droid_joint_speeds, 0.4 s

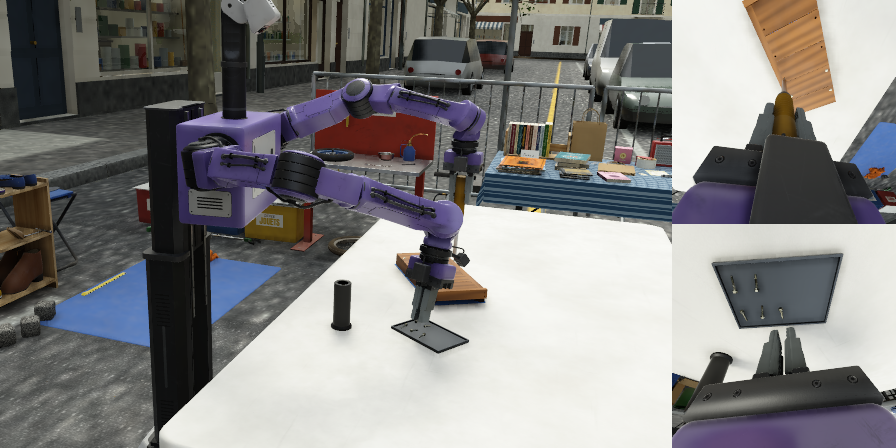R joints 98 36 62 73 69 100 -52, 568 -284 818, -15 -19 -97, 82 -57 -1, 10. L joints 118 8 48 51 -14 -99 -40, 635 113 993, 0 0 -100, -98 19 1, 29. Torso joints 690. Base. Camera 610 -1597 1392, -17 95 -28, 98 19 3

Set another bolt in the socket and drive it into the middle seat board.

[-0.03, -0.01, 0.00, 0.00, -0.01, -0.04, 0.04, 0.90, 0.00, 0.00, 0.00, 0.00, 0.00, 0.00, 0.00, 1.00, 0.000, 0.000, 0.000, 0.000]
